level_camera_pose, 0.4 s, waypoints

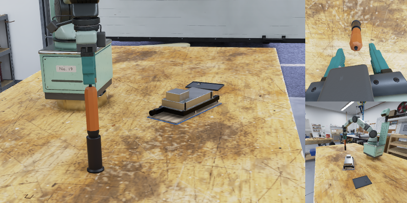R -170 305 1204, 0 100 0, 7 0 -100, 56. Camera 570, -1 30 95, 100 2 0
R457576551500600500507500400056

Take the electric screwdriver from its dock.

R457579551500600499509499400056
